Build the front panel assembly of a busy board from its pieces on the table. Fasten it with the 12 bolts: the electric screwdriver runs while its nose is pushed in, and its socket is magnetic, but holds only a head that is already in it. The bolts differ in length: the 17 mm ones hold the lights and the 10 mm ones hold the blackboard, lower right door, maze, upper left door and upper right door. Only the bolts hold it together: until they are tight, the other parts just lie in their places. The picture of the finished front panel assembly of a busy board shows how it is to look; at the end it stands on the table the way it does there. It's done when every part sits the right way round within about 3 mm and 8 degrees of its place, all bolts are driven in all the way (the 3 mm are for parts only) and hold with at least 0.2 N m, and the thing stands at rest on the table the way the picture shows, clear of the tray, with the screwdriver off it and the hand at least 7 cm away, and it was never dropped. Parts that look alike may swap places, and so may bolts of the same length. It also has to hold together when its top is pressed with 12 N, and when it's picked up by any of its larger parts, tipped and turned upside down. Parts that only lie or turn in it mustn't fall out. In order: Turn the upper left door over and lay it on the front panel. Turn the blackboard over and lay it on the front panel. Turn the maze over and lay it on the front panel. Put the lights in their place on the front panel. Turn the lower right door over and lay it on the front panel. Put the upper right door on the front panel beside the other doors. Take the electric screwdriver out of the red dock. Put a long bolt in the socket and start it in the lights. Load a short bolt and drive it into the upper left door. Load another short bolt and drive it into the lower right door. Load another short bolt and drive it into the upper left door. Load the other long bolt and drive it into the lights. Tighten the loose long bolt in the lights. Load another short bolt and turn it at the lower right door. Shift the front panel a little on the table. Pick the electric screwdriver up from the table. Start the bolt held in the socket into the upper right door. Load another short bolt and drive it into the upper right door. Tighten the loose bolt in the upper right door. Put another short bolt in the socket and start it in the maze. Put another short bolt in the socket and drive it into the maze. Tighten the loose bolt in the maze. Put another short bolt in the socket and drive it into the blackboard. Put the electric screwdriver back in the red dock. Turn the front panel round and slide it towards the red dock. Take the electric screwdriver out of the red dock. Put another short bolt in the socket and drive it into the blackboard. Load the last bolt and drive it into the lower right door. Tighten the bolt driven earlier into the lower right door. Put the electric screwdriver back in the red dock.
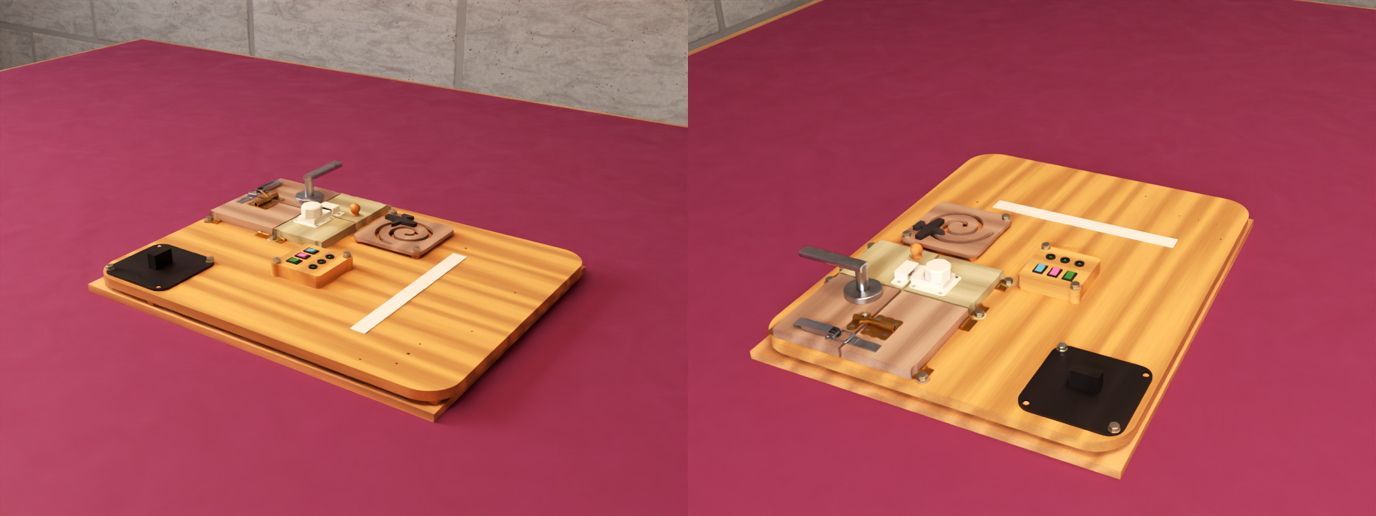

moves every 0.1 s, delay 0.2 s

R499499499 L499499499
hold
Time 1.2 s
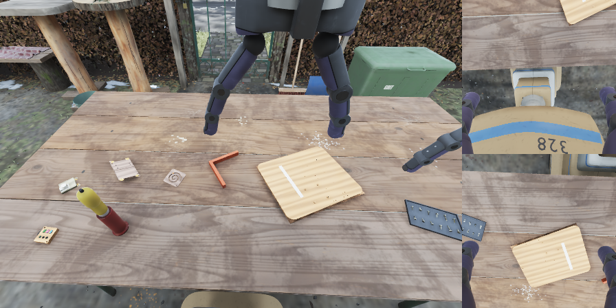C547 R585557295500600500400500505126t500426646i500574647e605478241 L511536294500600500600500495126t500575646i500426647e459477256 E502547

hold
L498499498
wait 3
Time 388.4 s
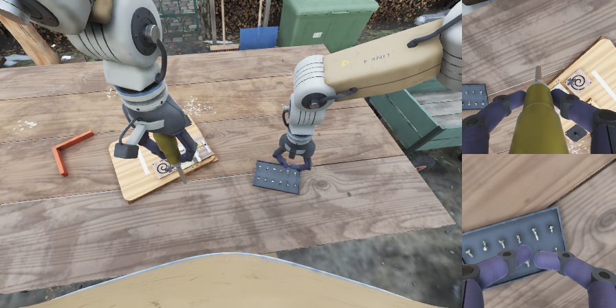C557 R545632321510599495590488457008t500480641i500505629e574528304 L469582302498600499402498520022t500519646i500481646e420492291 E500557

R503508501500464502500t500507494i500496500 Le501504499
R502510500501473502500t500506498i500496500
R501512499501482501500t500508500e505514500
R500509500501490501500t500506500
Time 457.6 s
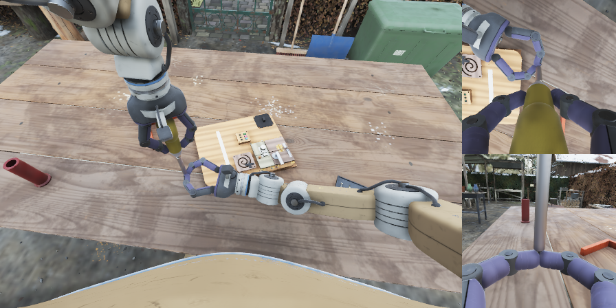C557 R466621311402500519519500598000t500493629i500506630e581593276 L467586310498600499408498461022t500519646i500481646e420498295 E500557

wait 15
Rt500504497i500495497
Rt500501499i500498499
R500499499t500499500i500501500
Rt500497500i500503500
Rt500495500i500506500
Rt500494500i500507500
R501498499 L500497499
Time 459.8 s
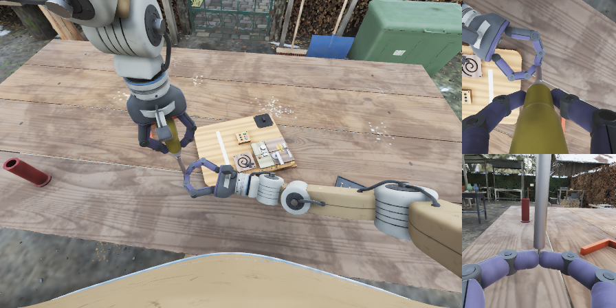C557 R466621311402500519519500598000t500492630i500507630e581593276 L467585310498600499408498461022t500519646i500481646e419498295 E500557

R507498498501500499500 L499495499
R514498498503499497500 L498493501500501500500
R523499498507496493500e522484512 L493495507500504500500
R529500499512493488500 L486498514500507500500
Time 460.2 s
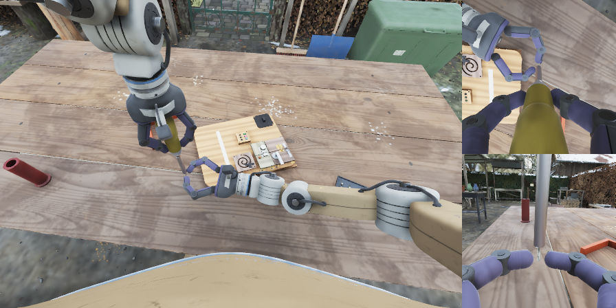C557 R467621311402501519519499598011t500486629i500514630e582592276 L467585310498600499408498461022t500519646i500481646e419498295 E500557

R532500502518490482500 L478502522501511500500
R532499503522487479500 L471505528501515500500
R531499503524484477500 L467507531500517500500e489504500
R530500504523483477500 L467508532500517500500
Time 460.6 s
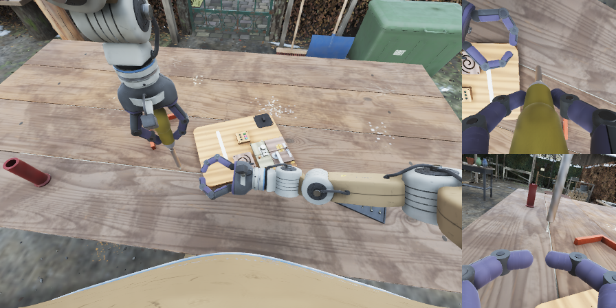C557 R479621311402515512509480598011t500486629i500514630e593583282 L461584317498600499405498470022t500519646i500481646e416498295 E500557

R530500505523482477500 L467509532501517500500
R530499504523480478500e501451521 L467509532501517500500
R530500504522479478500 L469508531501517501500
R529501504520478478500 L474506527502515501500e502513507
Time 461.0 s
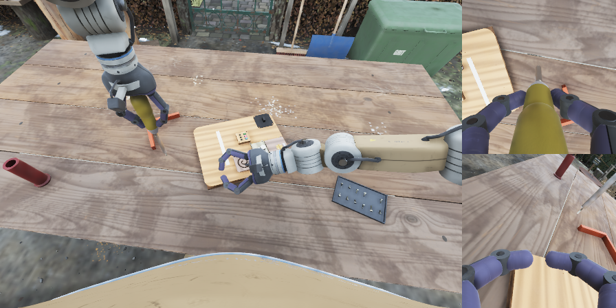C557 R491623312409541502481453586011t500486629i500514630e601564291 L449588329499600498400498492022t500519646i500481646e411500295 E500557

R529500504519477478500 L482504519501511500500
R529500503519476478500 L488502512501506500500
R530500503518474478500 L494500505501503501500
R530501503517473478500
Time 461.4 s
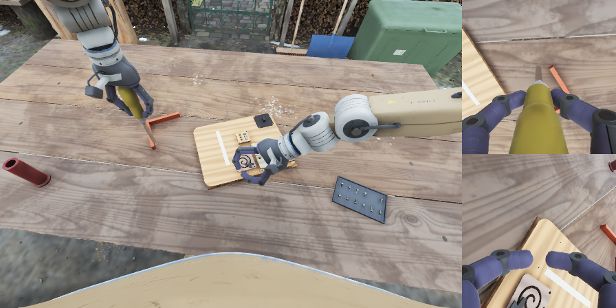C557 R506624314430571493437443553011t500486629i500514630e599545297 L437592343499600499401499516022t500519646i500481646e411505297 E500557

R528501503515473479500e470466509
R527501503513473479500
R526501503511474480500
R524501502510477481500e475488503
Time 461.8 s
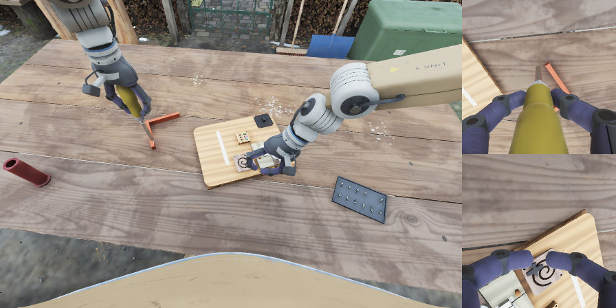C557 R519626316458590492409459509011t500486629i500514630e591531301 L435594345498600500402498519022t500519646i500481646e411506297 E500557

R518499502507483486500
R512499500504489491500
R506498500502494495500
hold
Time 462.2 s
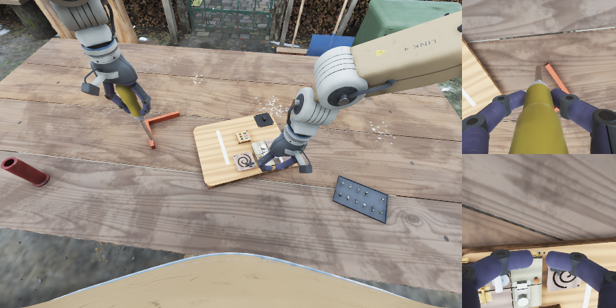C557 R529625317483598495404482477011t500486629i500514630e582522302 L435592344498600500402498519022t500519646i500481646e412505297 E500557

hold
hold
hold
hold
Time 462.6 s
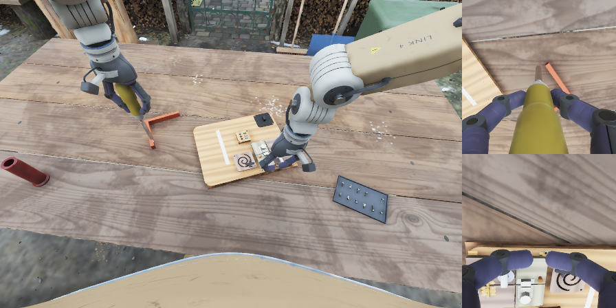C557 R531625317489599496406488469011t500486629i500514630e579521302 L435592344498600500402498519022t500519646i500481646e412505297 E500557

B500495496
B499484484
B498469470
B498456459
B497448451
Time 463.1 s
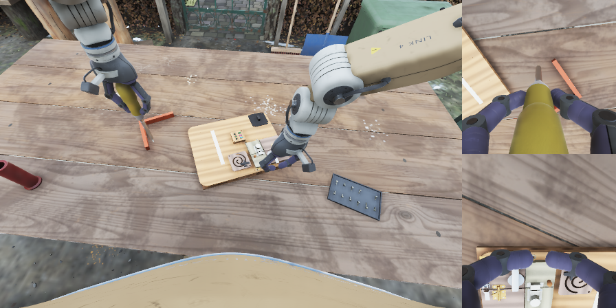C557 R532625317490599496405489469011t500486629i500514630e579521303 L436592344499600500402499519022t500519646i500481646e411505296 E500557

B496445448
B496447449
B497453455
B498465467
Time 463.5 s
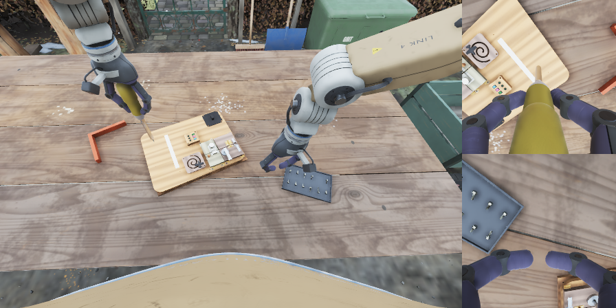C557 R531625317489599496406488469011t500486629i500514630e575521303 L435592344498600500402498519022t500519646i500481646e407504295 E500557

B499479481
hold
hold
hold
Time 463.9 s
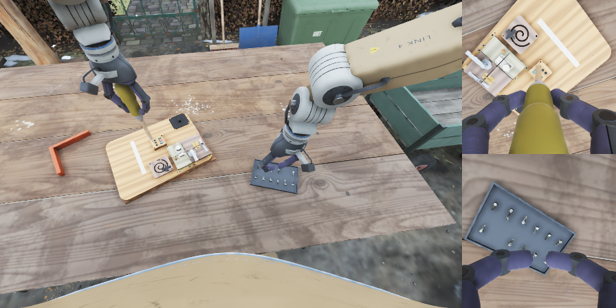C557 R530625317488599496406488469011t500486629i500514630e577521302 L434591344497600500402497519022t500519646i500481646e409505297 E500557

hold
hold
hold
hold
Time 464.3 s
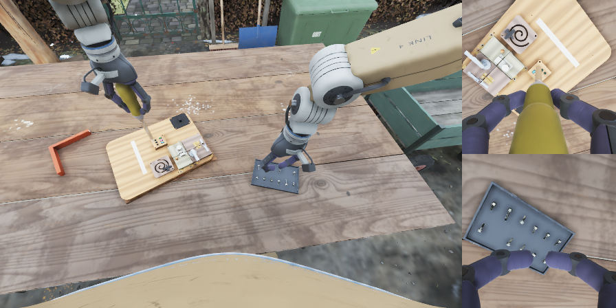C557 R531625317489599496406488469011t500486629i500514630e579521302 L435592344498600500402498519022t500519646i500481646e412505297 E500557

hold
hold
hold
hold
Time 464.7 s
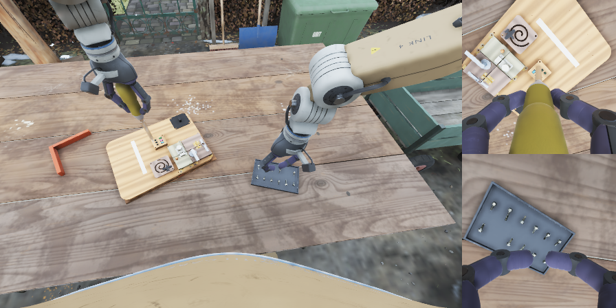C557 R531625317489599496406488469011t500486629i500514630e579521302 L435592344498600500402498519022t500519646i500481646e412505297 E500557

R500500499 L500499498
R500505499 L498503498
R500511498 L497508498
R499518498 L498512499500501500500
R498522498 L500511499
R499522498e499525503 L501505498
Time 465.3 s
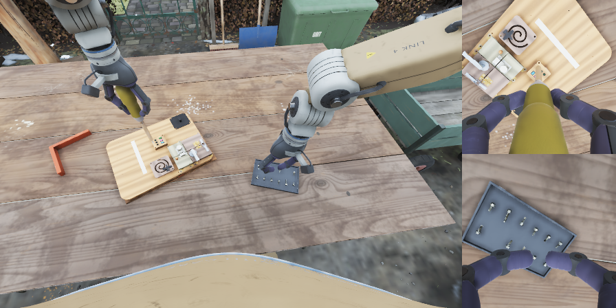C557 R531627317489599496406488469011t500486629i500514630e579523303 L434593344498600500402498519022t500519646i500481646e411506297 E500557

R500520498 L501500498
R501513499
R500507499
hold
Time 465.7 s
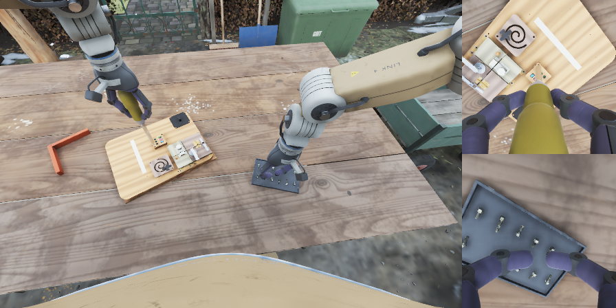C557 R530636317489599496406488469011t500486629i500514630e578531304 L434596344498600500402498520022t500519646i500481646e410507298 E500557

hold
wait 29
L500499498
L500501498
L500503498
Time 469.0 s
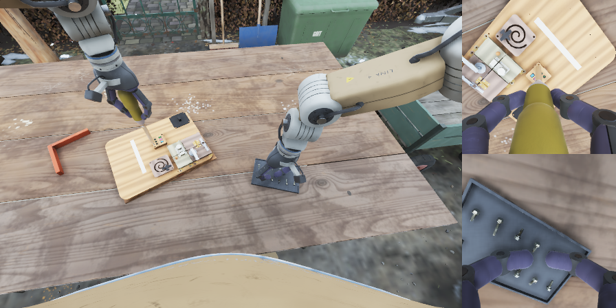C557 R530638317489599496406488469011t500486629i500514630e577532304 L434596344498600500402498520022t500519646i500481646e410507298 E500557

L500503498
L500502498e499509503
L500501498
L500501498
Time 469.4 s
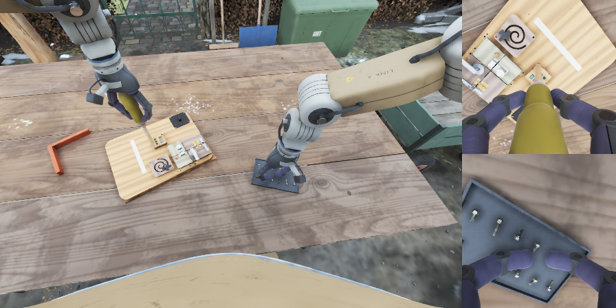C557 R530638317489599496406488469011t500486629i500514630e577532304 L434598344498600500402498520022t500519646i500481646e410508298 E500557

L501501499
L501501498
L501501498
L500501498
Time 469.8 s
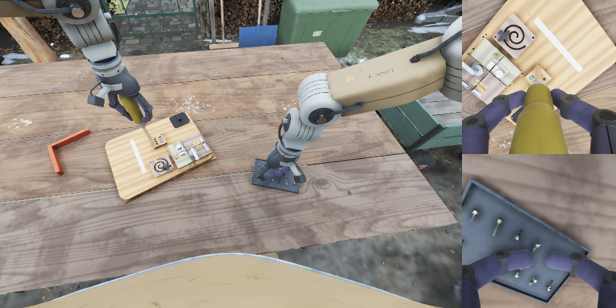C557 R530638317489599496406488469011t500486629i500514630e577532304 L434600344498600500402498520022t500519646i500481646e409510299 E500557

L500500498
hold
hold
L501498499
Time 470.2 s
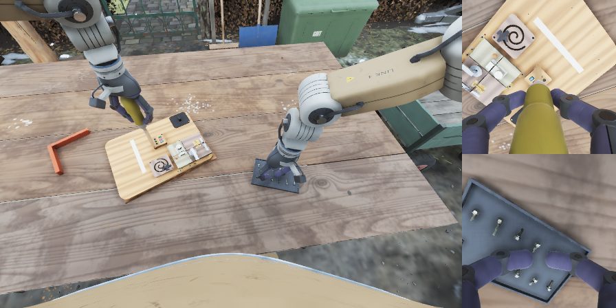C557 R530638317489599496406488469011t500486629i500514630e577532304 L434601344498600500402498520022t500519646i500481646e409511299 E500557

hold
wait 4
L501499499
hold
L500500499
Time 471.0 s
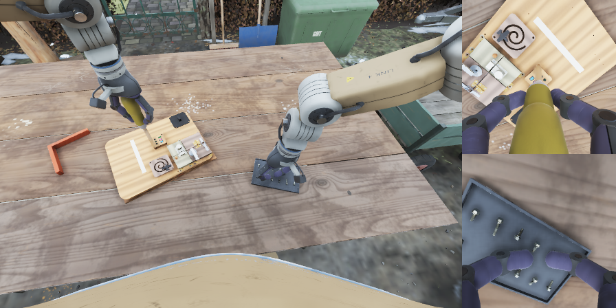C557 R530638317489599496406488469011t500486629i500514630e577532304 L434601344498600500402498520022t500519646i500481646e409511299 E500557

L499500499
L499499498
L499499497
L500499497
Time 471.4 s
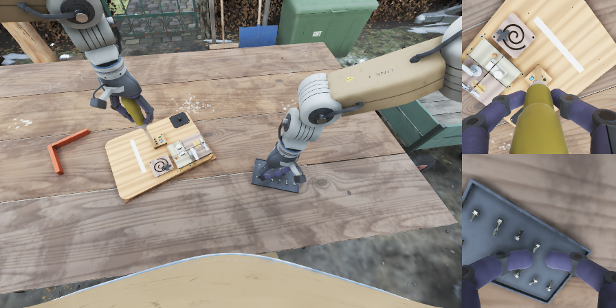C557 R530638317489599496406488469011t500486629i500514630e577532304 L434601344498600500402498520022t500519646i500481646e409511299 E500557

hold
L502499498
hold
hold
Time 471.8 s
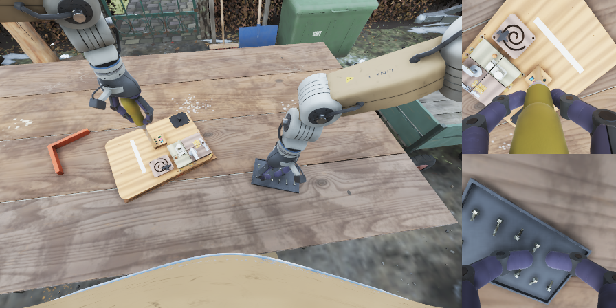C557 R530638317489599496406488469011t500486629i500514630e577532304 L434601344498600500402498520022t500519646i500481646e409511299 E500557

L501498499
L500499500
hold
hold
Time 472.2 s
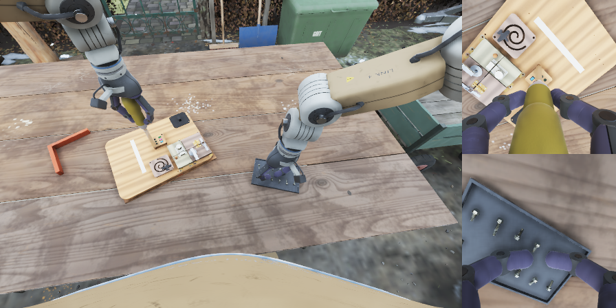C557 R530638317489599496406488469011t500486629i500514630e577532304 L434601344498600500402498520022t500519646i500481646e409511299 E500557

L500498498
hold
hold
hold
hold
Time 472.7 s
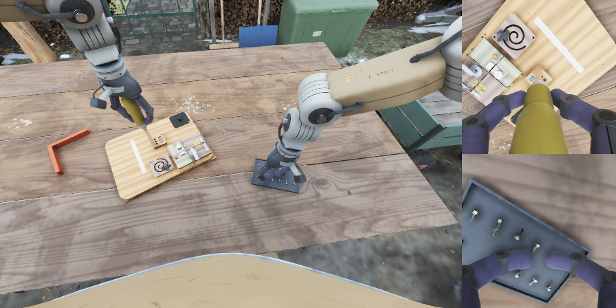C557 R530638317489599496406488469011t500486629i500514630e577532304 L434601344498600500402498520022t500519646i500481646e409511299 E500557

hold
Le492529507
hold
L500499498
L500500498
hold
L501501498
L501502498
L500502499
L500502499
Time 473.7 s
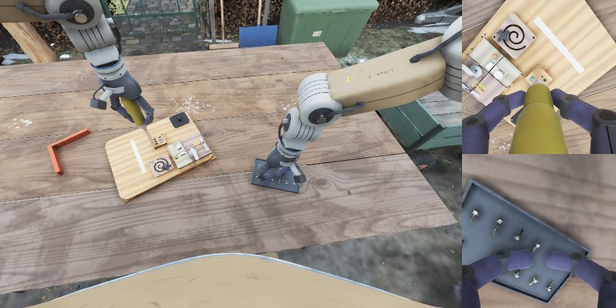C557 R530638317489599496406488469011t500486629i500514630e577532304 L434601344498600500402498520022t500519646i500481646e409511299 E500557

L500502498
L500502498
hold
hold
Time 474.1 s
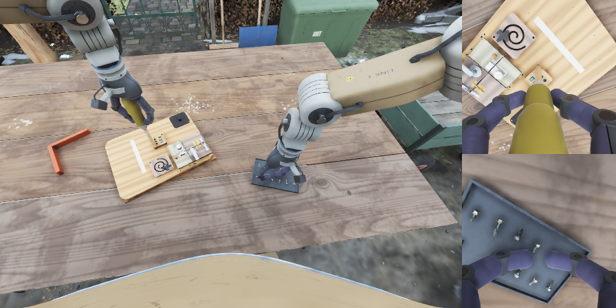C557 R530638317489599496406488469011t500486629i500514630e577532304 L434602344498600500402498520022t500519646i500481646e409512299 E500557

hold
hold
hold
hold
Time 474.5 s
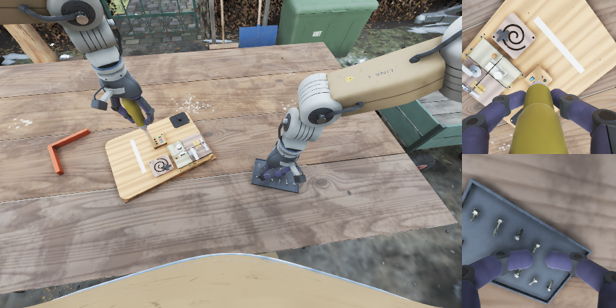C557 R530638317489599496406488469011t500486629i500514630e577532304 L434602344498600500402498520022t500519646i500481646e409512299 E500557

hold
hold
hold
hold
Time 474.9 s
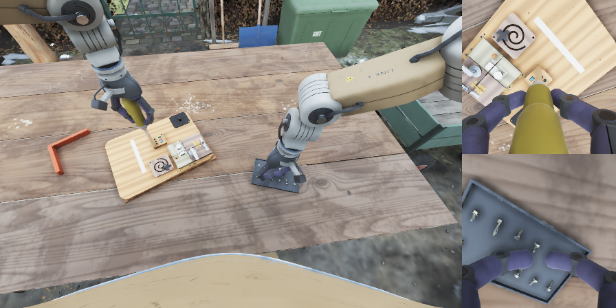C557 R530638317489599496406488469011t500486629i500514630e577532304 L434602344498600500402498520022t500519646i500481646e409512299 E500557

hold
L500499498
L500498498
L500498498
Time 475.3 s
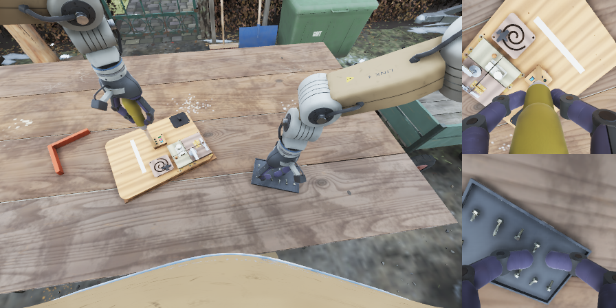C557 R530638317489599496406488469011t500486629i500514630e577532304 L434602344498600500402498520022t500519646i500481646e409512299 E500557

L500498498
hold
hold
L501498499
hold
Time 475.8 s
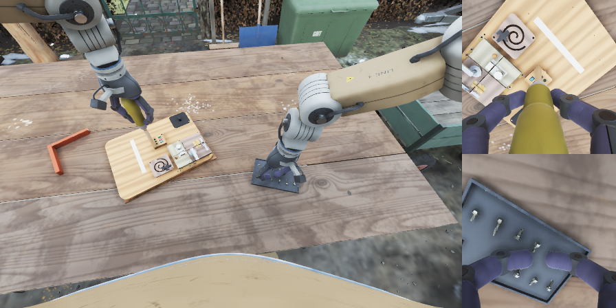C557 R530638317489599496406488469011t500486629i500514630e577532304 L434601344498600500402498520022t500519646i500481646e409512299 E500557

hold
L500498498
hold
hold
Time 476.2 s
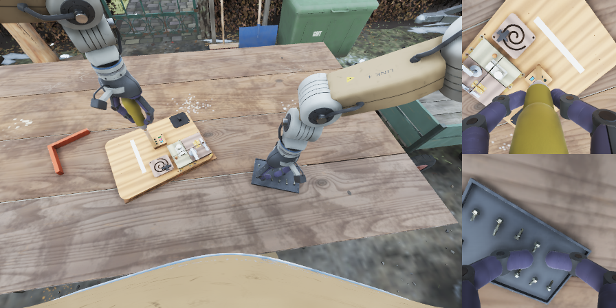C557 R530638317489599496406488469011t500486629i500514630e577532304 L434601344498600500402498520022t500519646i500481646e409512299 E500557

hold
hold
hold
hold
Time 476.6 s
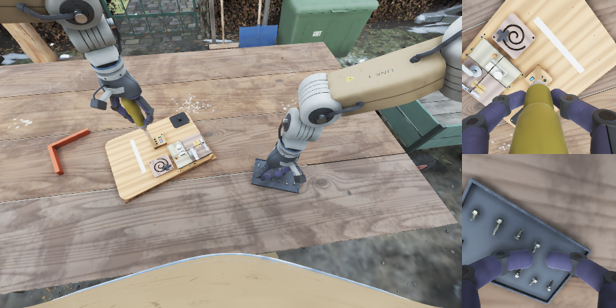C557 R530638317489599496406488469011t500486629i500514630e577532304 L434601344498600500402498520022t500519646i500481646e409512299 E500557

hold
hold
hold
hold
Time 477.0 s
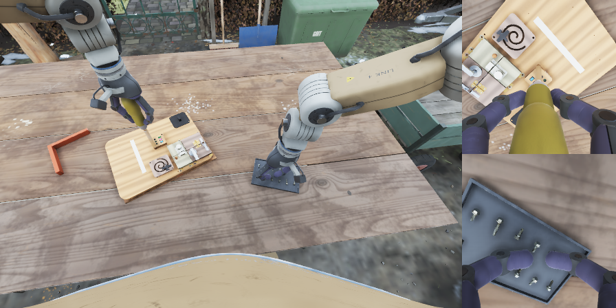C557 R530638317489599496406488469011t500486629i500514630e577532304 L434601344498600500402498520022t500519646i500481646e409512299 E500557

hold
hold
hold
hold
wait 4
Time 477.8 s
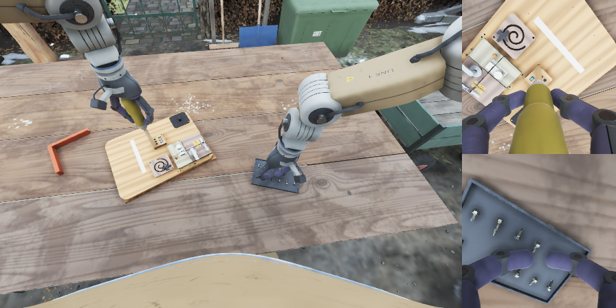C557 R530638317489599496406488469011t500486629i500514630e577532304 L434601344498600500402498520022t500519646i500480646e409512299 E500557

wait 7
Lt500473487i500538479
Lt500479491i500530486
Lt500485494i500522491
L500497499t500490497i500514495
Lt500492498i500511497
Lt500494498i500508497
Lt500495498i500507498
Lt500496498i500506498
Lt500496499i500505499
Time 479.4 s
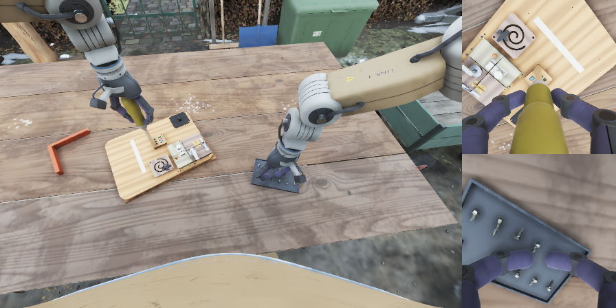C557 R530638317489599496406488469011t500486629i500514630e577532304 L434601344498600500402498520025t500521646i500479646e409511299 E500557

Lt500496499i500504499
L501497498499500500500i500503499
Lt500497499
hold
L500499498i500503499
L500500498
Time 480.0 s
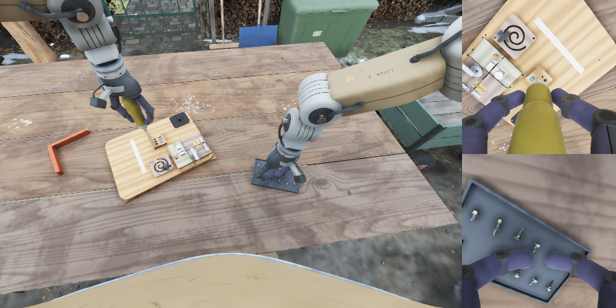C557 R530638317489599496406488469011t500486629i500514630e577532304 L434601344498600499402498520026t500521647i500478647e410511299 E500557

hold
L501500499
L500501499
L500501499
L500501498
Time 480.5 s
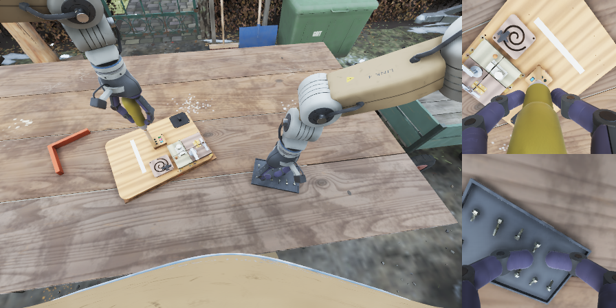C557 R530638317489599496406488469011t500486629i500514630e577532304 L434601344498600499402498520026t500520646i500478646e410512299 E500557

hold
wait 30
L500501498500500499500t500499500i500502500
Lt500499500i500501500
Lt500502500i500498500
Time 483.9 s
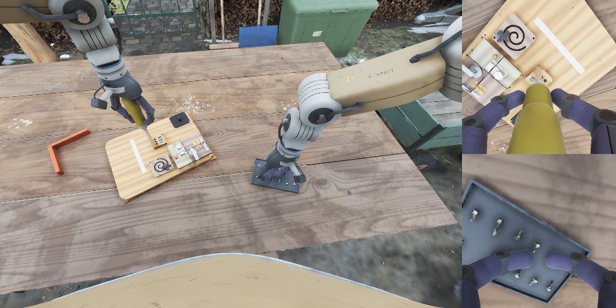C557 R530638317489599496406488469011t500486629i500514630e577532304 L434602344498600499402498520026t500520646i500478646e410512300 E500557

Lt500502500i500497500
Li500498500
Li500500499
Lt500505500i500499500
